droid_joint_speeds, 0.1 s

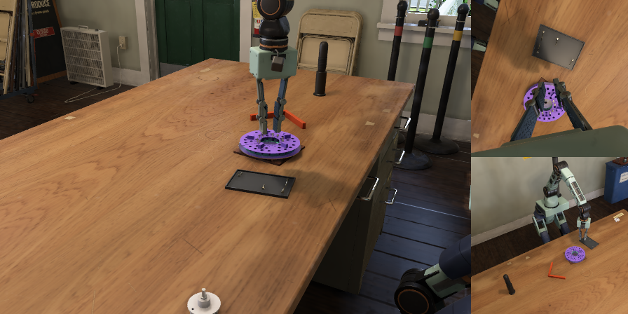R joints 3 33 4 97 -3 49 48, 545 0 121, 1 -1 -100, 71 70 0, 22. Torso joints 305. Base. Camera 156 946 509, 41 -81 -42, -89 -46 1

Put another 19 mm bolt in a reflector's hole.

[0.14, 0.05, 0.28, -0.01, -0.10, 0.02, -0.85, 0.84, 0.000, 0.000, 0.000, 0.00]
